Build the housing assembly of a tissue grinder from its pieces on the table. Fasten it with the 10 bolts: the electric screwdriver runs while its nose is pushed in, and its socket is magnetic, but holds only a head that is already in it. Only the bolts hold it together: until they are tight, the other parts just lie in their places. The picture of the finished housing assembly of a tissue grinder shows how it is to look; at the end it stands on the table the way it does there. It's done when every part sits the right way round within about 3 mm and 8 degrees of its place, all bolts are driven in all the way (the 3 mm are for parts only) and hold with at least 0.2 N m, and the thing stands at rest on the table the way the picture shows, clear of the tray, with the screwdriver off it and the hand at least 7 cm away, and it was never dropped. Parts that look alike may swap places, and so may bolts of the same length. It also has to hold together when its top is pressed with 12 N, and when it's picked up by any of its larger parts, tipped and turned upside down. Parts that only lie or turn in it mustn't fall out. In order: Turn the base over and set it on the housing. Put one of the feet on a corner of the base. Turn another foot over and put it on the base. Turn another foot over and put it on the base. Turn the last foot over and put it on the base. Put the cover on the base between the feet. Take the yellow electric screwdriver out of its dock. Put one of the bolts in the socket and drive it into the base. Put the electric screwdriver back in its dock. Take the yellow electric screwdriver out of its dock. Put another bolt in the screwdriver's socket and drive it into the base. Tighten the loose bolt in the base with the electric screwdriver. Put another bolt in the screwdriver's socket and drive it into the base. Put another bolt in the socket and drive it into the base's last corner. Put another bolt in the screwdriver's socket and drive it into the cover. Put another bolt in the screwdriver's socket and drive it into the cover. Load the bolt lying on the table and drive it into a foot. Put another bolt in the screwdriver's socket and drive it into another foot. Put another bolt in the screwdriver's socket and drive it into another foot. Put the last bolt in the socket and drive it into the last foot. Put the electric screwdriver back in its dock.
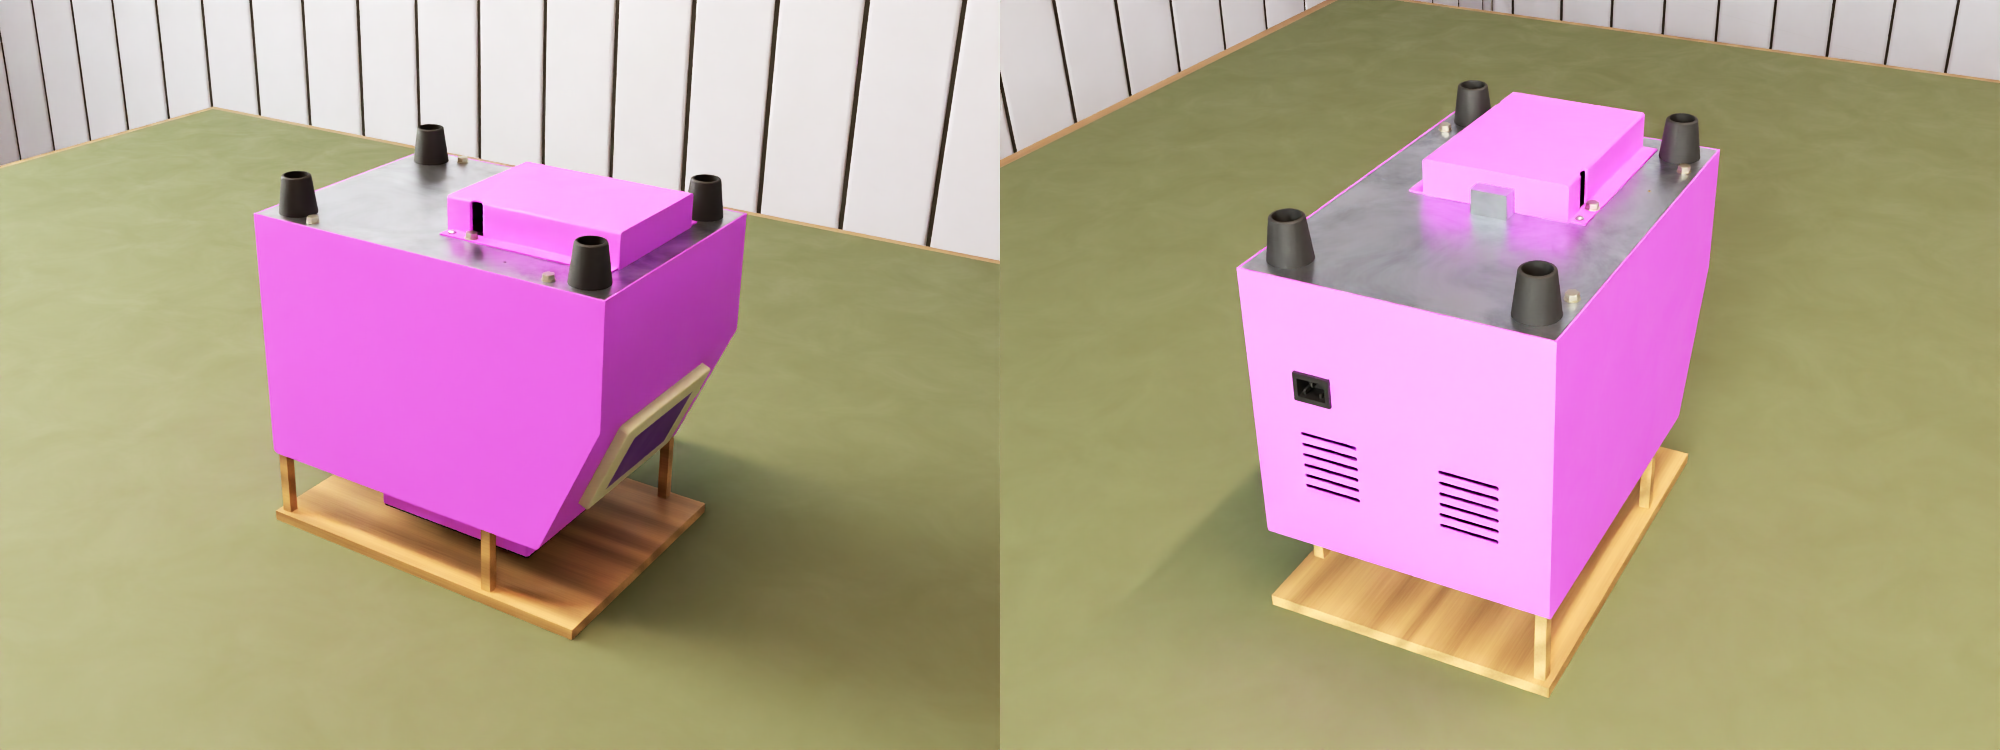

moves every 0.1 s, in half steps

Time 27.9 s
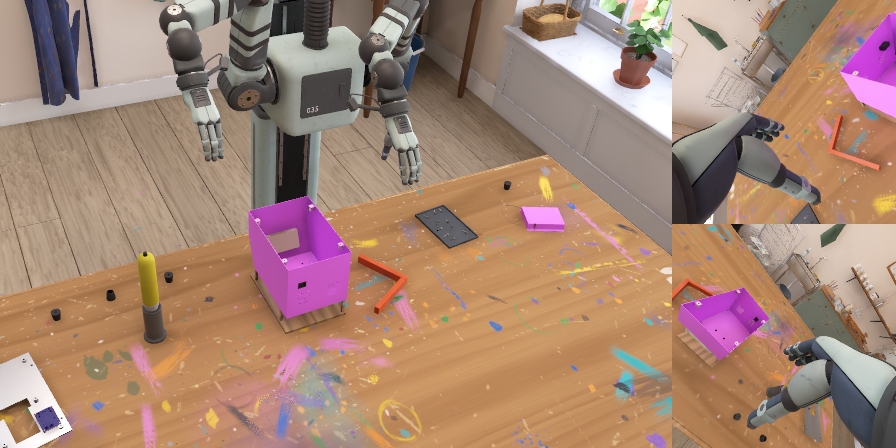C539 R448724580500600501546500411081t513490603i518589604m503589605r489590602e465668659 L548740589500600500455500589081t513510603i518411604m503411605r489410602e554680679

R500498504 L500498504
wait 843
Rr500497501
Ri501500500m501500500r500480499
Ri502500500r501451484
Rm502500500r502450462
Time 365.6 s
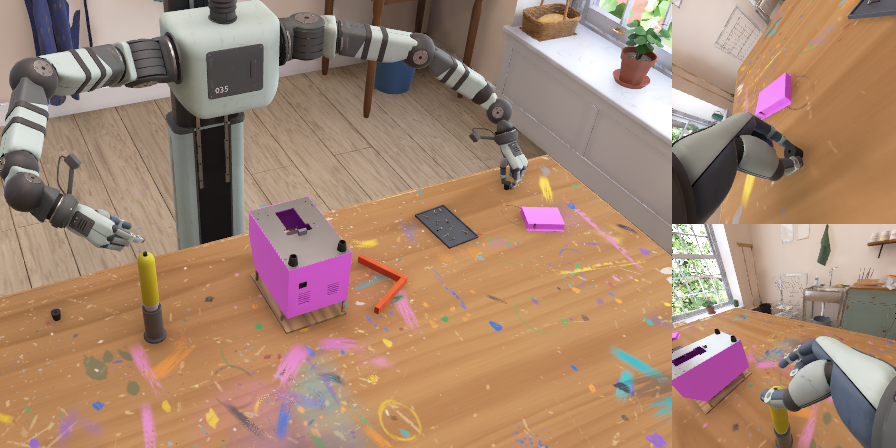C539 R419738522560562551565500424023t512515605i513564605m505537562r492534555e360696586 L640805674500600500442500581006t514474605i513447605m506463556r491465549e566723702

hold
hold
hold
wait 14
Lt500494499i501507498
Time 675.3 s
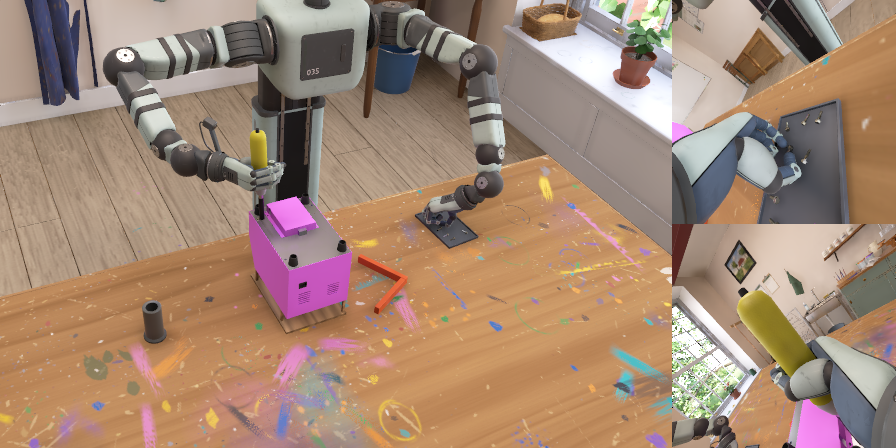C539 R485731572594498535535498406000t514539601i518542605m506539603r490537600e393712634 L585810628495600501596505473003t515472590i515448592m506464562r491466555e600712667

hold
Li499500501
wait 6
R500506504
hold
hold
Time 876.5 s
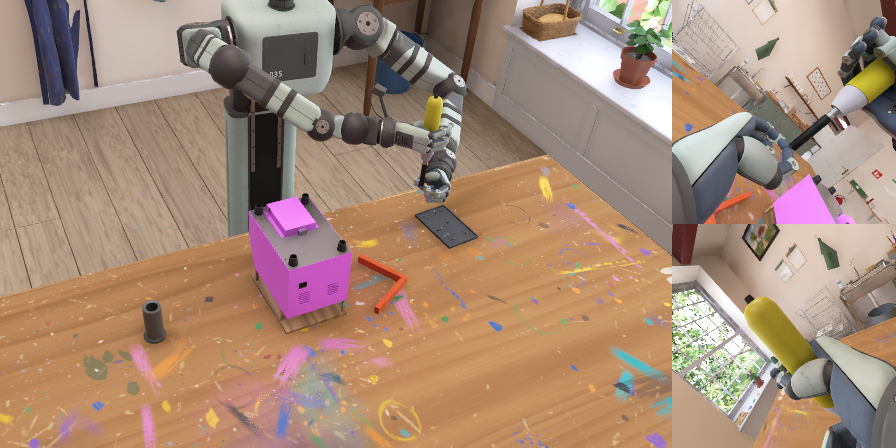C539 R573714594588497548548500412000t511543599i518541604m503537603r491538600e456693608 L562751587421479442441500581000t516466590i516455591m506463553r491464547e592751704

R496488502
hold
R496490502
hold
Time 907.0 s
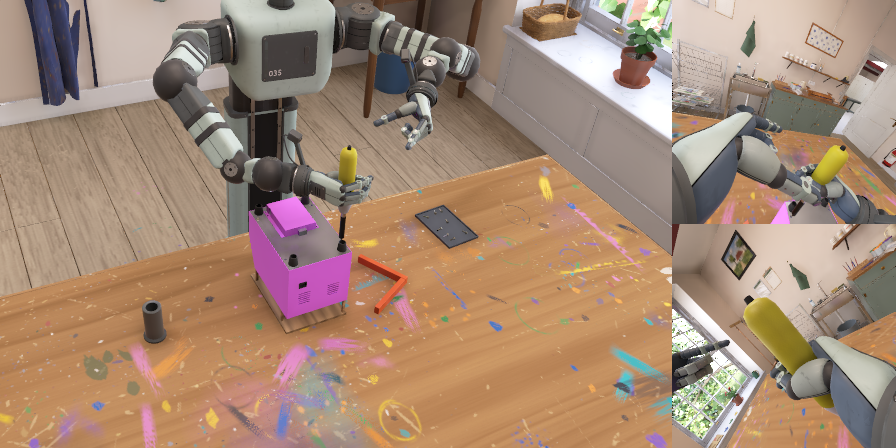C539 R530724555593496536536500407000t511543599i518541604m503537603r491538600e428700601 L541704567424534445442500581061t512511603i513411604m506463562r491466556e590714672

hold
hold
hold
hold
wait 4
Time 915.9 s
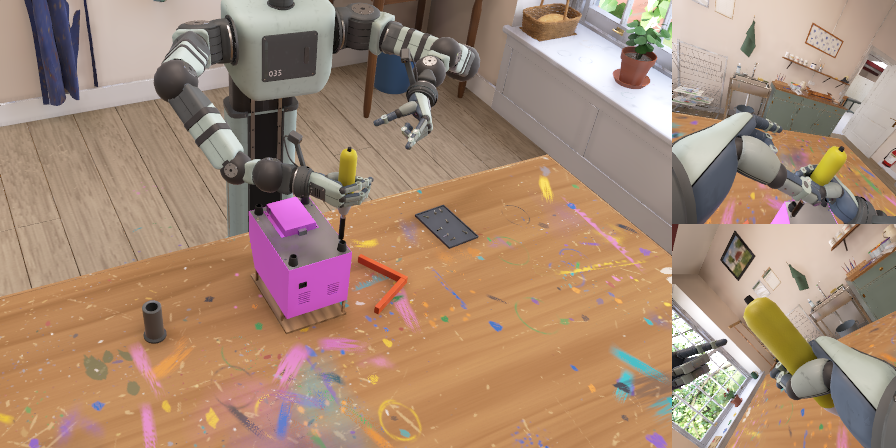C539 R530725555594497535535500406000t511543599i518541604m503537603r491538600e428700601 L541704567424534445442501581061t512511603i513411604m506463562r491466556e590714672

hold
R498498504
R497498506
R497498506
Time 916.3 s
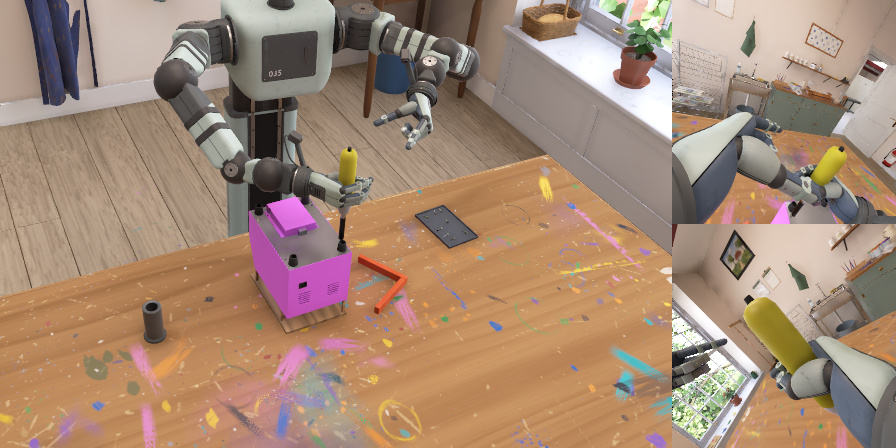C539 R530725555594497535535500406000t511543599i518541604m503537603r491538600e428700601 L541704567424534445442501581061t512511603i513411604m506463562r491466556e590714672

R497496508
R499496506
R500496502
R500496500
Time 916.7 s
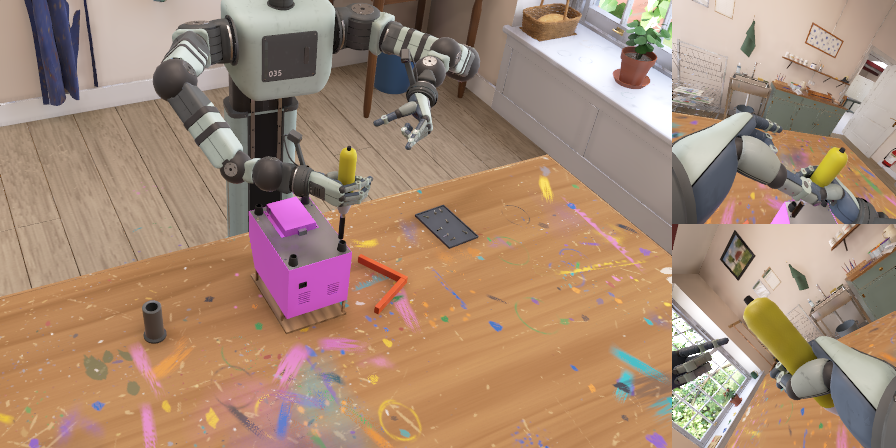C539 R530725555594497535535500406000t511543599i518541604m503537603r491538600e428699601 L541704567424534445442501581061t512511603i513411604m506463562r491466556e590714672

R500496500
R500496500
R502496500
hold
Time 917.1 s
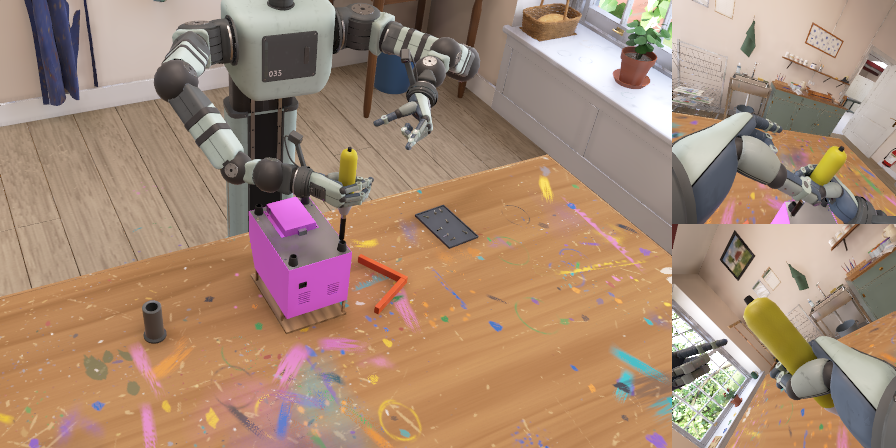C539 R530725555594497535535500406000t511543599i518541604m503537603r491538600e429700601 L541704567424534445442501581061t512511603i513411604m506463562r491466556e590714672

R498498504
R497498506
R497498506
R497498506
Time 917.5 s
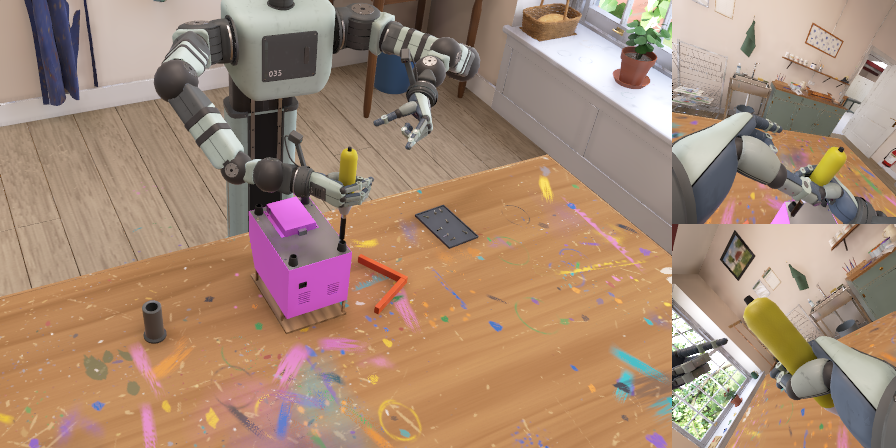C539 R530725555594497535535500406000t511543599i518541604m503537603r491538600e428700601 L541704567424534445442501581061t512511603i513411604m506463562r491466556e590714672

R499496506
R499496506
R498498504
R500498500
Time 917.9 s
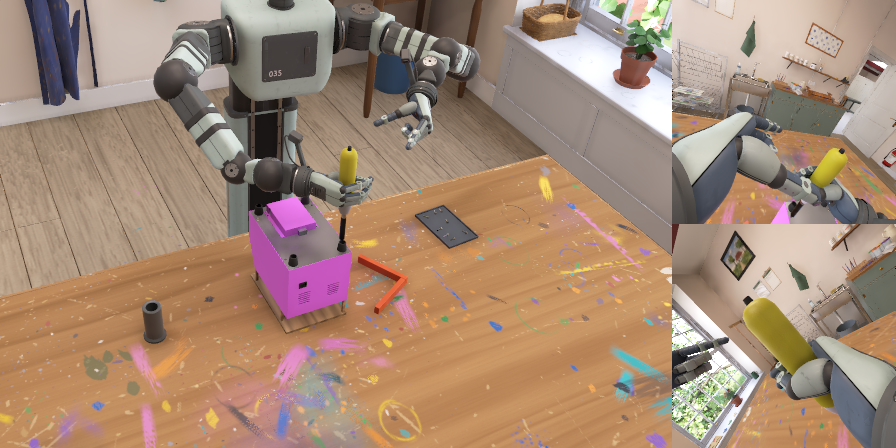C539 R530725555594496535535500406000t511543599i518541604m503537603r491538600e428700601 L541704567424534445442501581061t512511603i513411604m506463562r491466556e590714672

hold
R500498500
R500498500
hold
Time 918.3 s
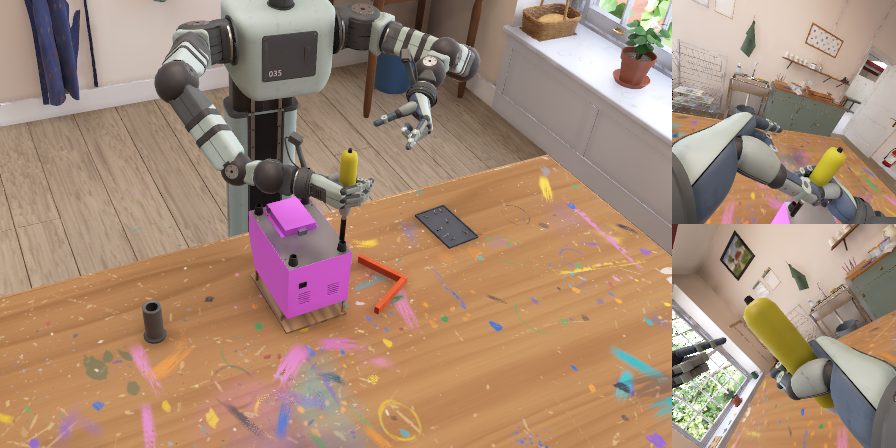C539 R530726555594496535535500406000t511543599i518541604m503537603r491538600e429700601 L541704567424534445442501581061t512511603i513411604m506463562r491466556e590714672

R496498504
R494498505
hold
hold
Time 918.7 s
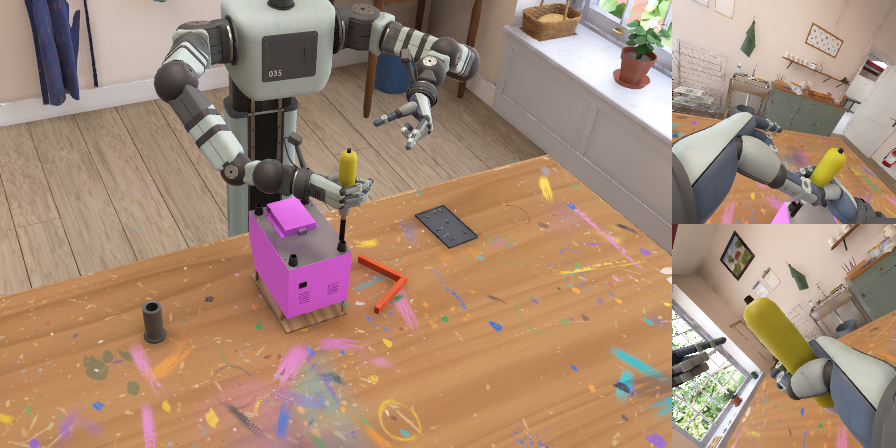C539 R530726555594496535535500406000t511543599i518541604m503537603r491538600e428700601 L541704567424534445442501581061t512511603i513411604m506463562r491466556e590714672

hold
hold
Re516494500
hold
hold
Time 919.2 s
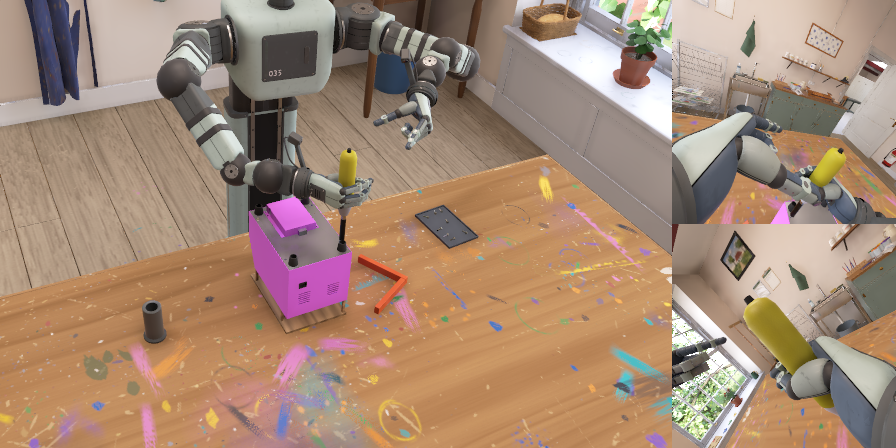C539 R530726555594496535535500406000t511543599i518541604m503537603r491538600e430699601 L541704567424534445442501581061t512511603i513411604m506463562r491466556e590714672

hold
hold
hold
hold
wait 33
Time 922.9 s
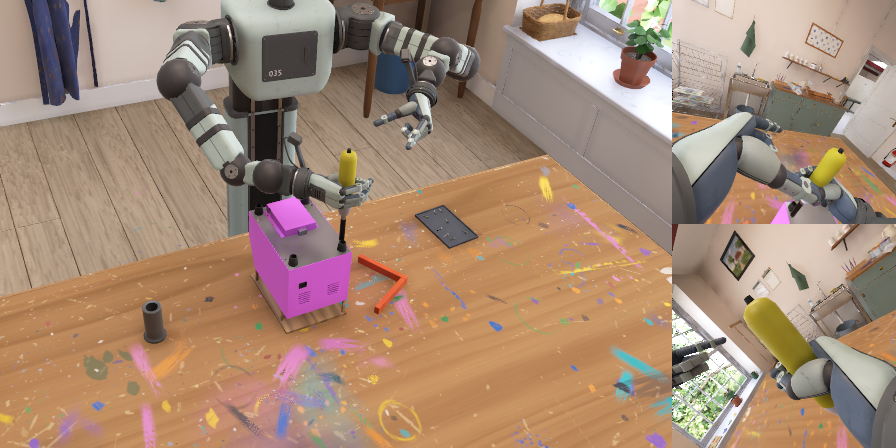C539 R530726555594496535535500406000t511543599i518541604m503537603r491538600e430699601 L541704567424534445442501581061t512511603i513411604m506463562r491466556e590714672

hold
hold
hold
hold
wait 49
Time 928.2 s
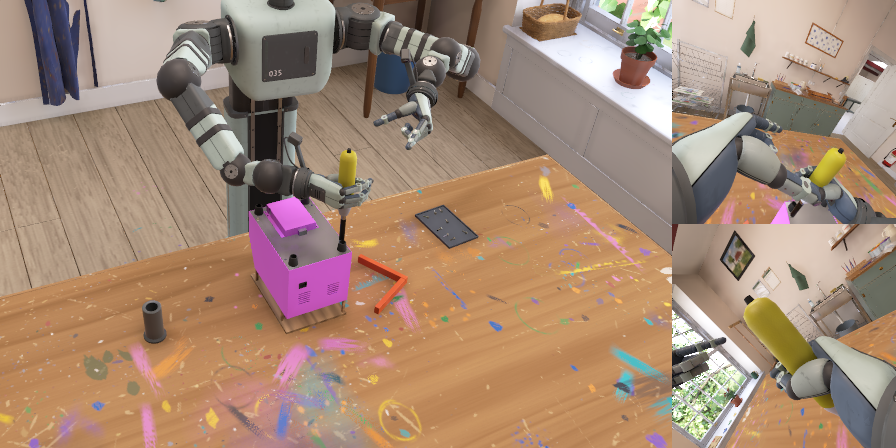C539 R530726555594496535535500406000t511543599i518541604m503537603r491538600e430699601 L541704567424534445442501581061t512511603i513411604m506463562r491466556e590714672

hold
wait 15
R498498504 L496500502t500497501i500503501
L494500499t500493502i500507502
R498500502 L489504495t500490501i500510501
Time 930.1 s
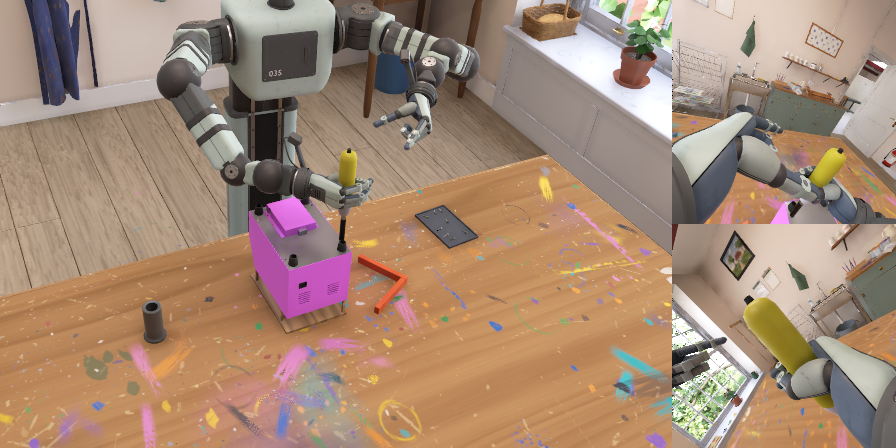C539 R530726555594496535535500406000t511543599i518541604m503537603r491538600e430699601 L541704566424534445442501581057t513508604i513414605m506463562r491466556e590714671

R498504502 L483506492t500489500i500510500
R498504504 L479508488t500491500i500508500
R500504504 L479506488t500496500r500500499
R500506502 L479508488t500490500i500511500m500500498r500500497
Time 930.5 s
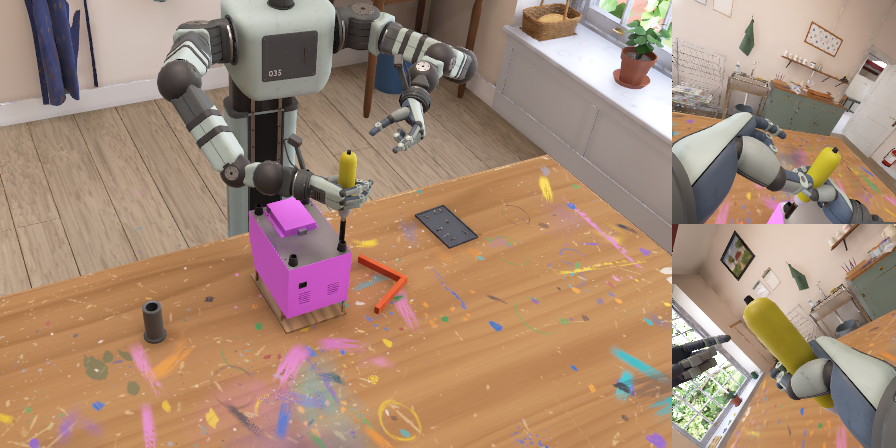C539 R530727555594496535535500406000t511543599i518541604m503537603r491538600e430700601 L537706564424534445442501581040t513497605i513425605m506463562r491466555e588715668

R498508502 L478510486t500489500i500512500m500500497
R498508502 L478510486t500490500i500510500r500500498
L478508486t500504500i500494500m500500502r500500502
L476508486
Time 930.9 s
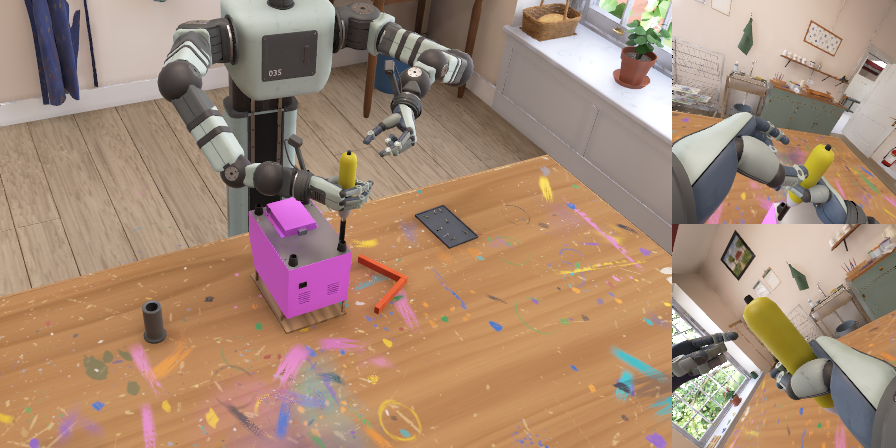C539 R530727555594497535535500406000t511543599i518541604m503537603r491538600e430700601 L533708560424534445442501581026t513487605i513435606m506463560r491466553e585715665

L476510486
L476510486r500500501
L481508488
L483506490
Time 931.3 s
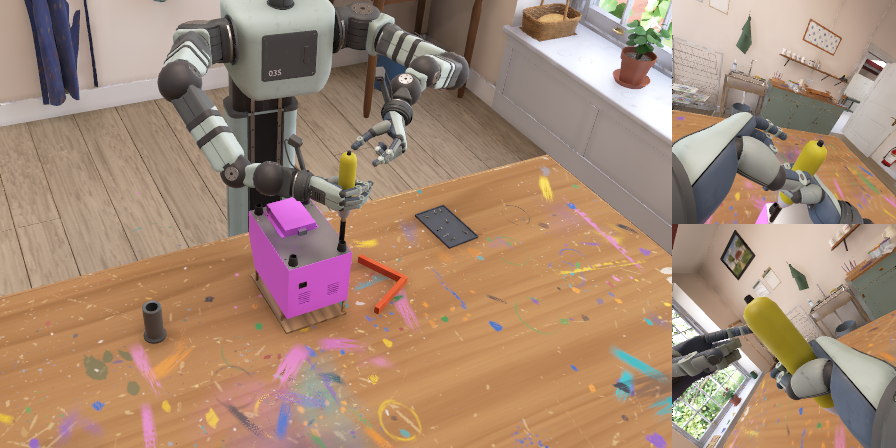C539 R530727555594497535535500406000t511543599i518541604m503537603r491538600e430700601 L528710557424534445442501581036t513494605i513428605m506463562r491466555e582716662

L487504493
L492502497
hold
hold
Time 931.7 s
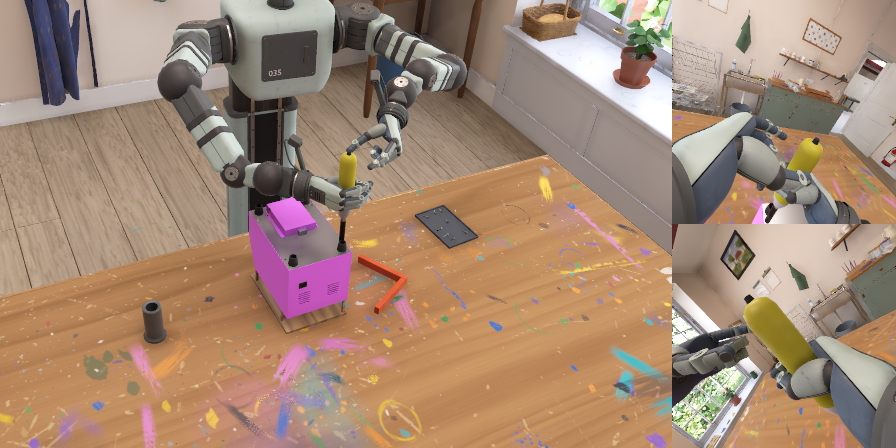C539 R530727555594497535535500406000t511543599i518541604m503537603r491538600e430700601 L526711556424534445442501581036t513494605i513428605m506463562r491466555e581716660

hold
hold
hold
hold
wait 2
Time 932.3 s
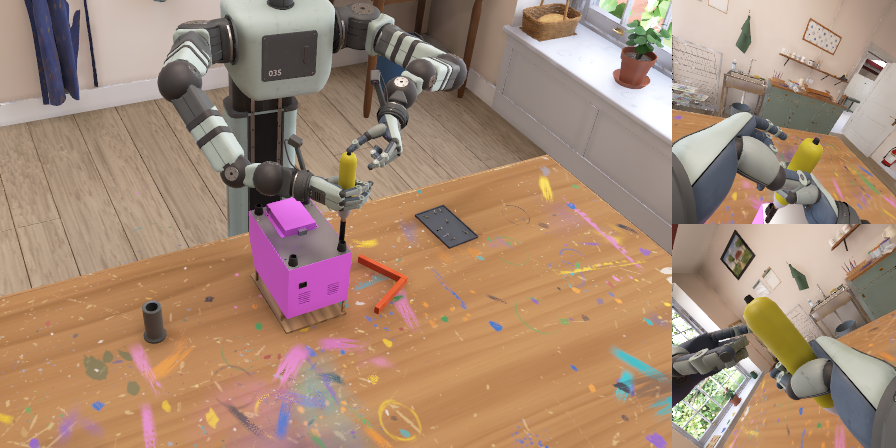C539 R530727555594497535535500406000t511543599i518541604m503537603r491538600e430700601 L526711556424534445442501581036t513494605i513428605m506463562r491466555e581716661

hold
hold
hold
hold
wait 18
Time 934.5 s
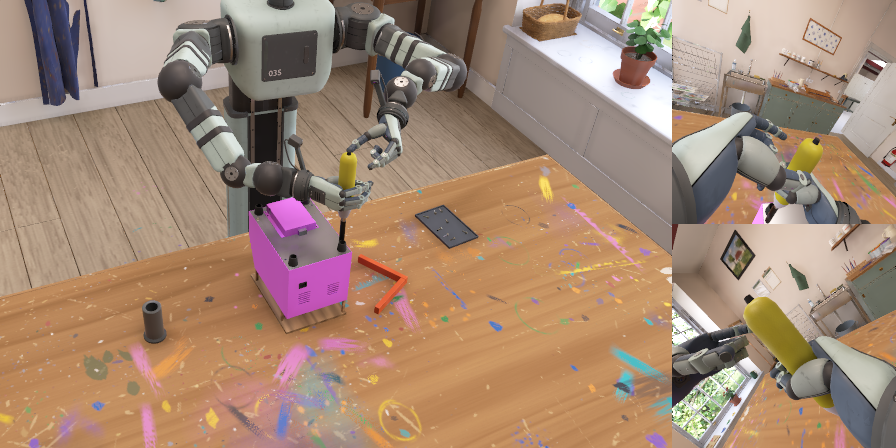C539 R530727555594497535535500406000t511543599i518541604m503537603r491538600e430700601 L526711556424534445442501581036t513494605i513428605m506463562r491466555e581716661

hold
hold
hold
hold
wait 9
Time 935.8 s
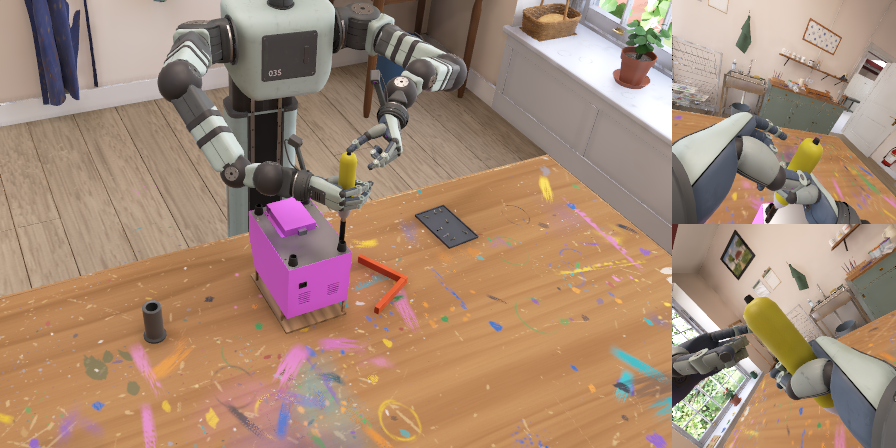C539 R530727555594497535535500406000t511543599i518541604m503537603r491538600e430700601 L526711556424534445442501581036t513494605i513428605m506463562r491466555e581716661

hold
hold
hold
hold
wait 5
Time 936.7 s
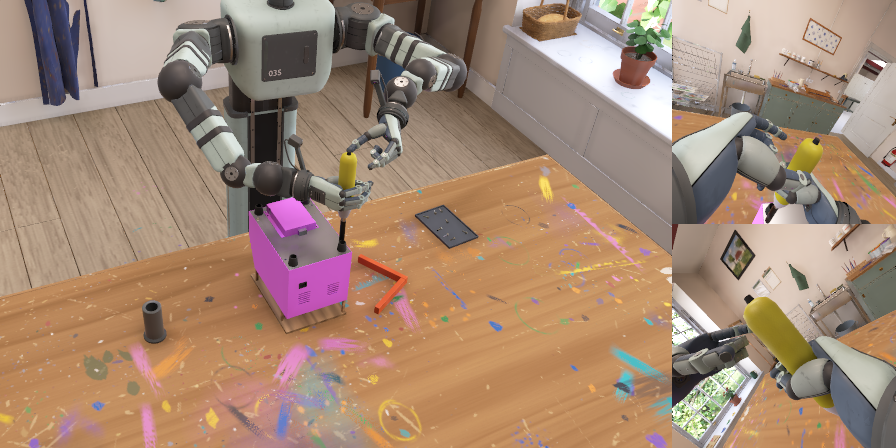C539 R530727555594497535535500406000t511543599i518541604m503537603r491538600e430700601 L526711556424534445442501581036t513494605i513428605m506463562r491466555e581716661

hold
hold
hold
Ri498480489
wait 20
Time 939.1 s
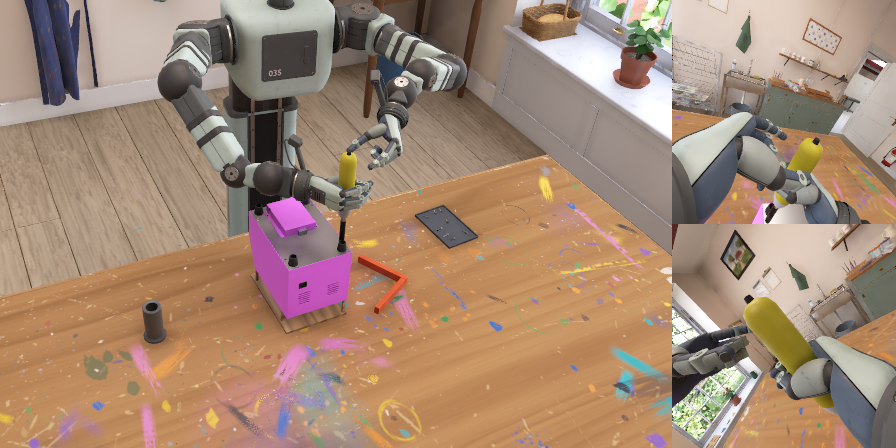C539 R530727555594497535535500406000t511543599i518541604m503537603r491538600e430700601 L526711556424534445442501581036t513494605i513428605m506463562r491466555e581716661

hold
hold
hold
hold
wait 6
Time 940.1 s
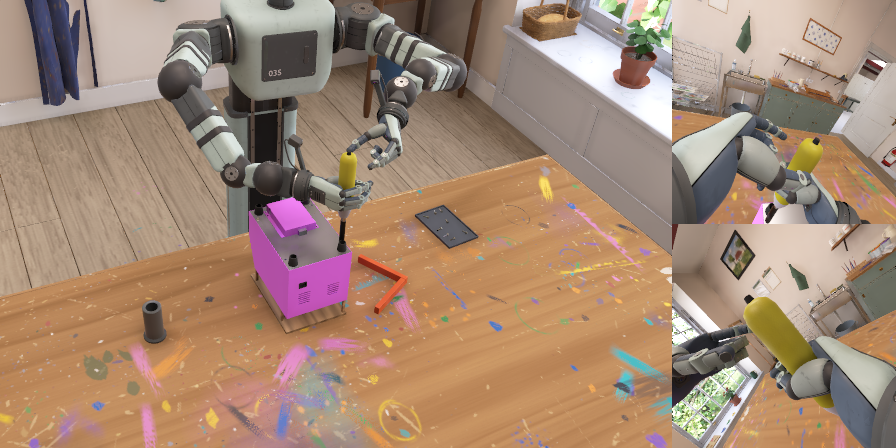C539 R530727555594497535535500406000t511543599i518541604m503537603r491538600e430700601 L526711556424534445442501581036t513494605i513428605m506463562r491466555e581716661

hold
hold
hold
hold
hold
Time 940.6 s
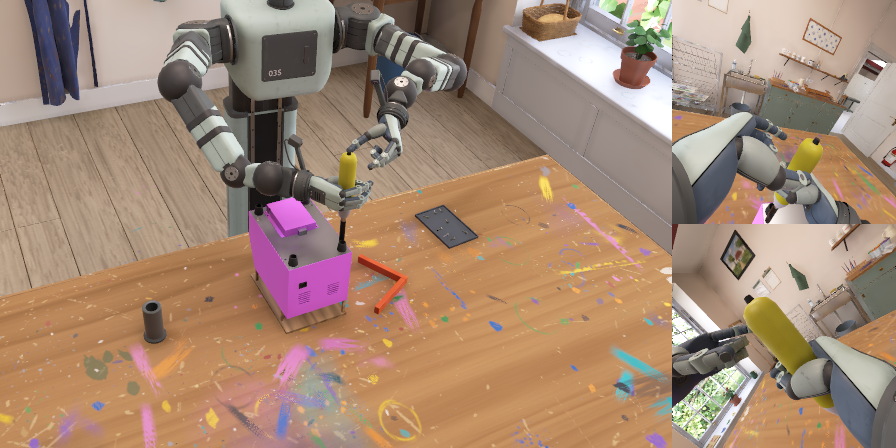C539 R530727555594497535535500406000t511543599i518541604m503537603r491538600e430700601 L526711556424534445442501581036t513494605i513428605m506463562r491466555e581716661

hold
hold
hold
hold
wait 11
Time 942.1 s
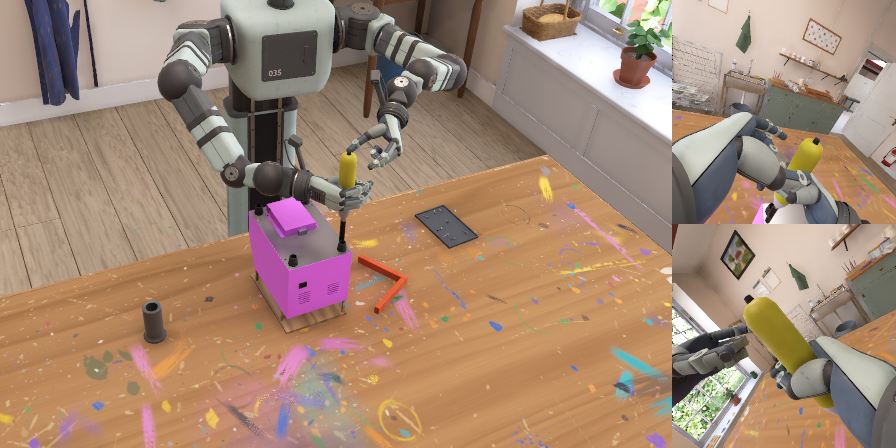C539 R530727555594497535535500406000t511543599i518541604m503537603r491538600e430700601 L526711556424534445442501581036t513494605i513428605m506463562r491466555e581716661

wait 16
Lt500499500i500501500
L496500500t500497500i500503500
L492502497t501486499i501514499m500500499r500500499
L485504494t502473495i502526495m500500497r500500497
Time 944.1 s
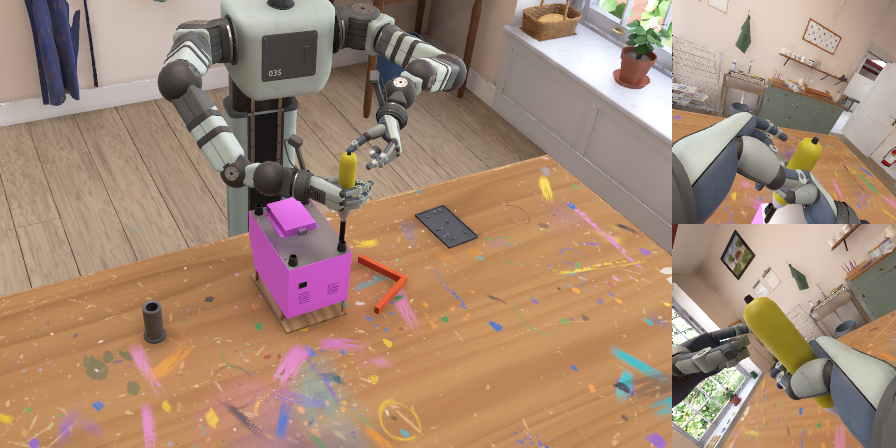C539 R530727555594497535535500406000t511543599i518541604m503537603r491538600e430700601 L525711555424534445442501581029t513489605i513433605m506463562r491466555e580716660

L481506490t500502500i500498500m500500501r500500501e482510484
L479508488i499488501r500500501
L481508488r500500502
L483504492
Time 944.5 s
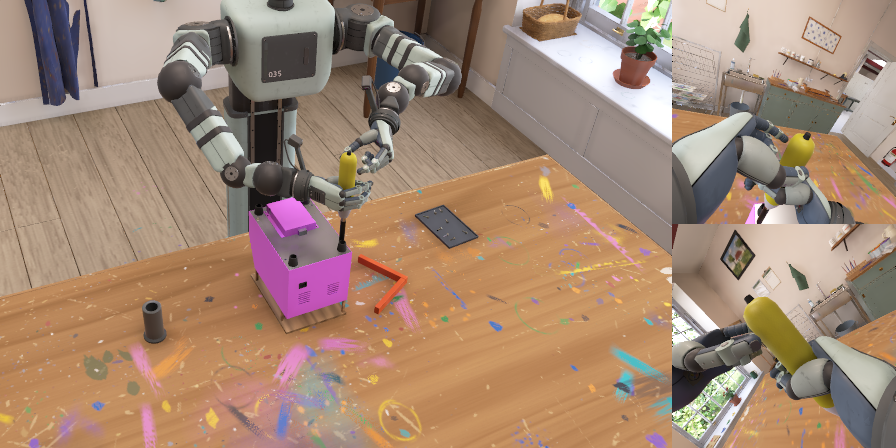C539 R530727555594497535535500406000t511543599i518541604m503537603r491538600e430700601 L521713552424534445442500581029t513489605i513432605m506463563r491466555e577717657

L490502497
hold
hold
L500500502t500497500i500502500
Lt500494500i500505500
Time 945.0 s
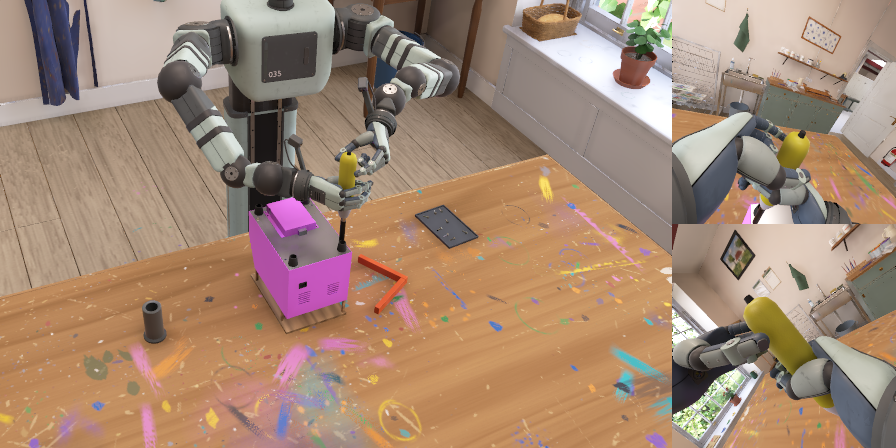C539 R530727555594497535535500406000t511543599i518541604m503537603r491538600e430700601 L520714552424534445442501581031t513490605i513431605m506463563r491466556e576717656

Lt500494500
Lt500499500i500502500
Lt500491498i500509499m500500499r500500499
Lt501479495i502521495m500500497r500500497
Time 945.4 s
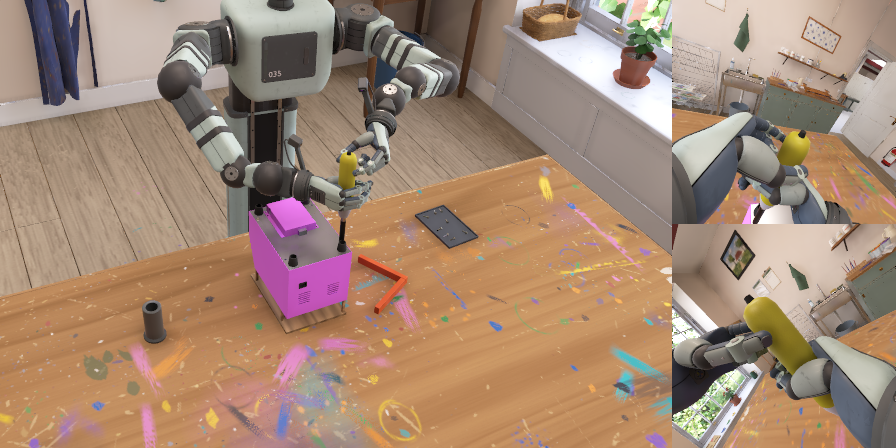C539 R530727555594497535535500406000t511543599i518541604m503537603r491538600e430700601 L520714552424534445442501581022t513485604i513437605m506463563r491466556e576717656

Lt503470490i504529490
Lt500503501i500498501m500500501r500500501
Lt500497500i499503500
R500506504 Lt501482495i500519495m499500500r500499500
Lt503467487i504532486m500500497r500500497
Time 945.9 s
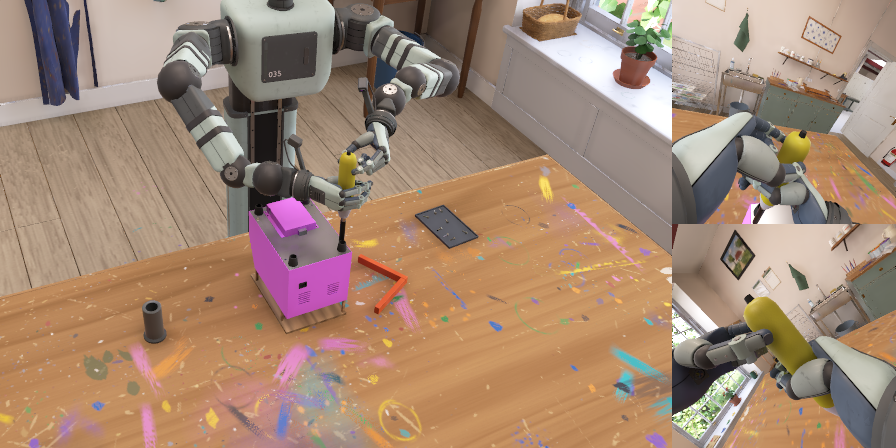C539 R530727555594497535535500406000t511543599i518541604m503537603r491538600e430700601 L520714552424534445442500581017t513481604i513440605m505463562r491466555e576717656

Lt504464484i505535483
Lt504463483i506536482m500500497r500500498
Li506536483m500500497r500500498
Lr500500498
Lm500500497r500500498
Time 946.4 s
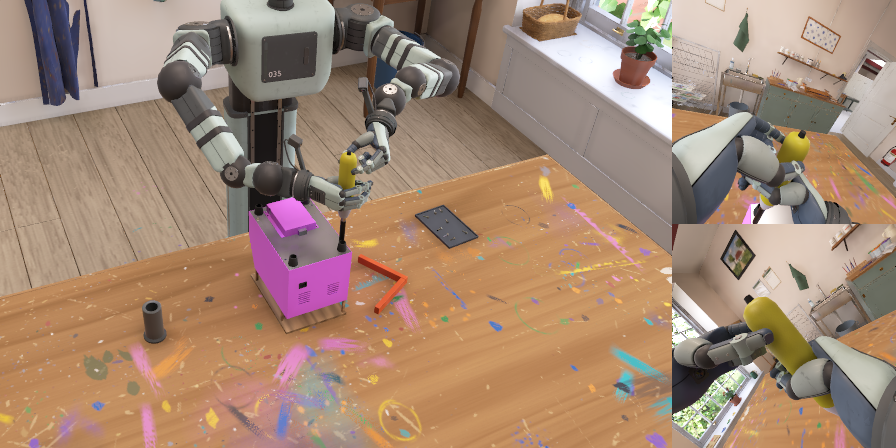C539 R530727555594497535535500406000t511543599i518541604m503537603r491538600e430700601 L520714552424534445442500581015t512480604i513440605m505463556r491466550e576717656

Lr500499498
Lm500500498r500499498
Lm500499498r500499498
hold
Lr500499499
Lm500500499
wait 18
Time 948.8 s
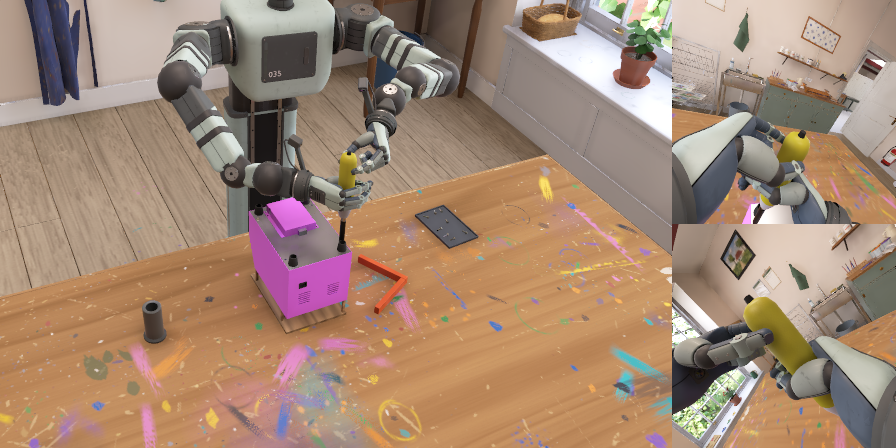C539 R530727555594497535535500406000t511543599i518541604m503537603r491538600e430700601 L520714552424534445442500581016t512480604i513440605m505462552r491464547e576717656

hold
hold
hold
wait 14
Li506536482
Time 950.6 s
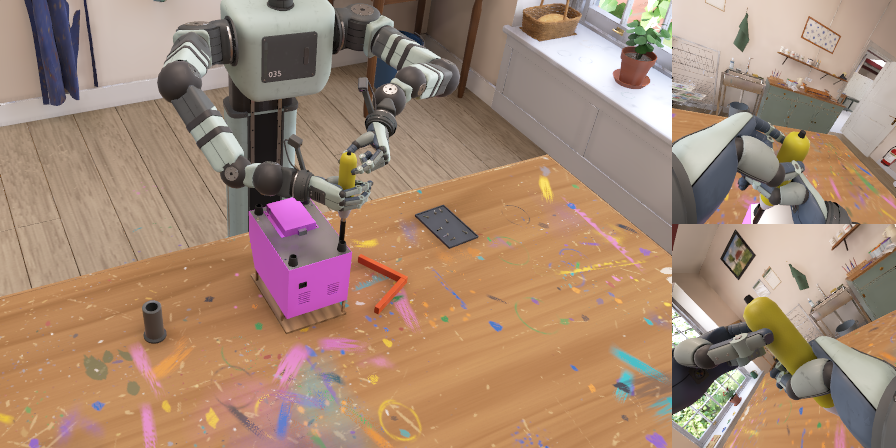C539 R530727555594497535535500406000t511543599i518541604m503537603r491538600e430700601 L520714552424534445442500581016t512480604i513440605m505462552r491464547e576717656

hold
hold
hold
hold
hold
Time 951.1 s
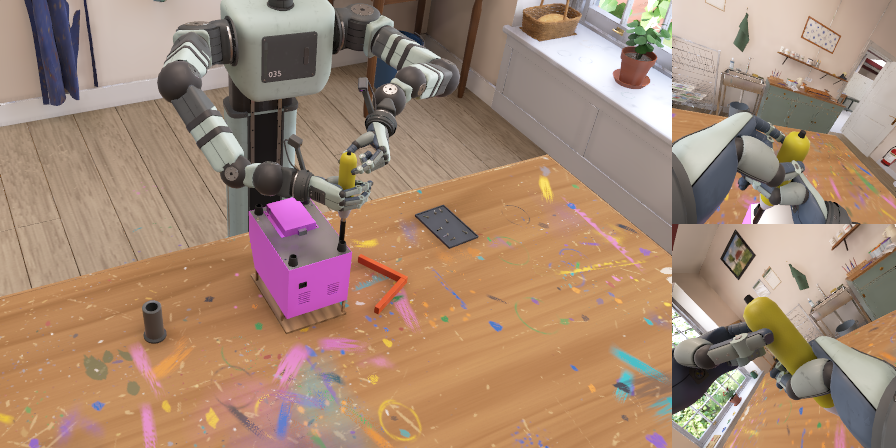C539 R530727555594497535535500406000t511543599i518541604m503537603r491538600e430700601 L520714552424534445442500581016t513480604i513440605m505462552r491464547e576717656

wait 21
Ri498479489
hold
hold
Ri498478488
R500508504t506521487 L498502502
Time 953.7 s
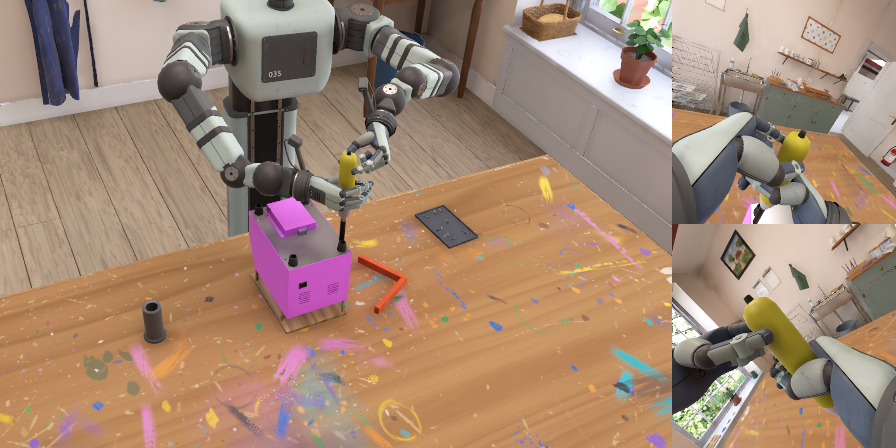C539 R530727555594497535535500406000t511543599i518542605m503537603r491538600e430700601 L520714552424534445442500581016t513480604i513440605m505462552r491464547e576717656

hold
R500510502 L500504502
L500502500
L500502500
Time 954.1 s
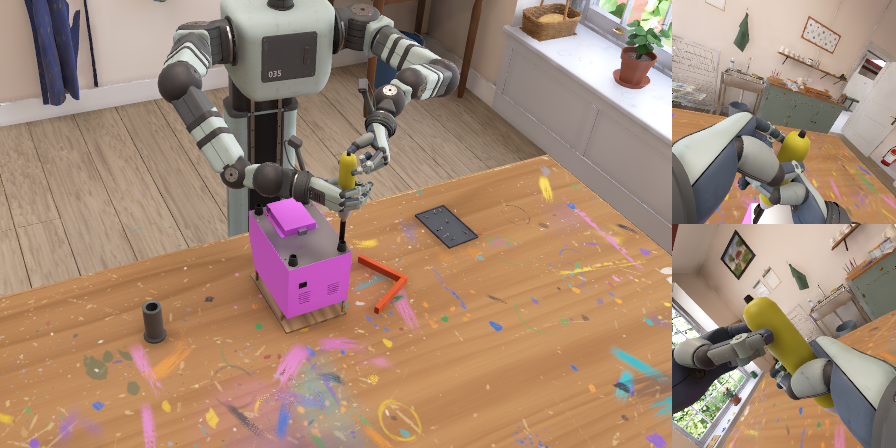C539 R530728555594497535535500406000t511543599i518542605m503537603r491538600e431701601 L520714552424534445442500581016t513480604i513440605m505462552r491464547e576718656

hold
R500508504
hold
R500508504 L500502502
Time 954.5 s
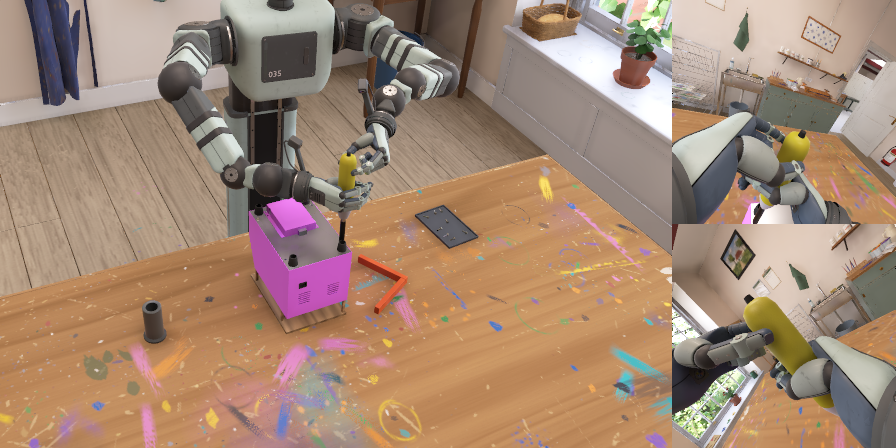C539 R530728555593497535535500406000t511543599i518542605m503537603r491538600e431701601 L520714552424534445442500581016t513480604i513440605m505462552r491464547e576718656

hold
R500508502
hold
L500502500
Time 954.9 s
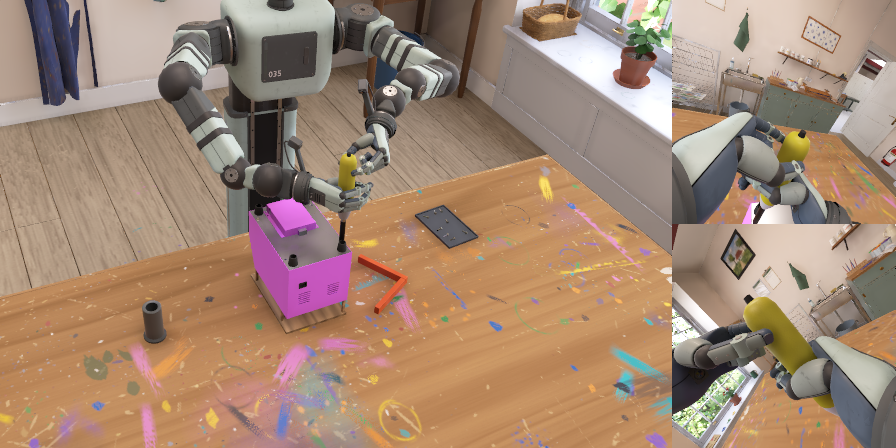C539 R530728555593497535535500406000t511543599i518542605m503537603r491538600e431701601 L520715552424534445442500581016t513480604i513440605m505462552r491464547e576718656

hold
hold
R500508502
L498502502
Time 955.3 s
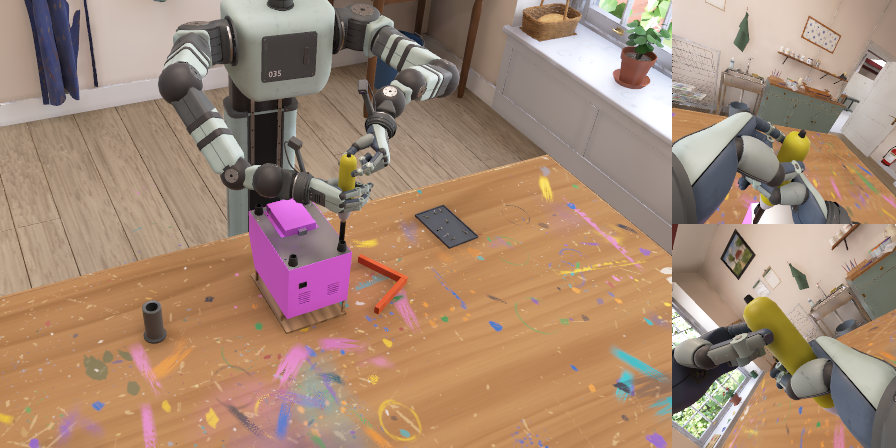C539 R530729555593497535535500407000t511543599i518542605m503537603r491538600e431701601 L520715552424534445442500581016t513480604i513440605m505462552r491464547e576718656

R498508502
hold
R500508502
hold
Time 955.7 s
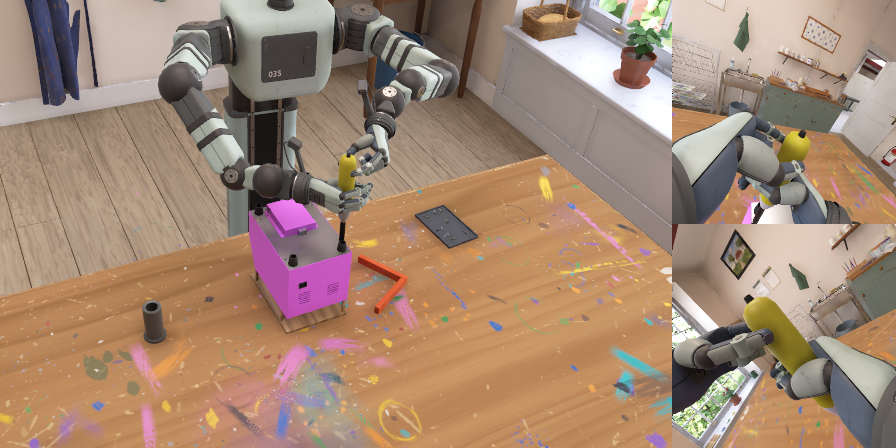C539 R530729555593497535535500406000t511543599i518542605m503537603r491538600e431702601 L520715552424534445442500581015t513479604i513440605m505462552r491464547e576718656

L500502502
R500508502
hold
R500508502
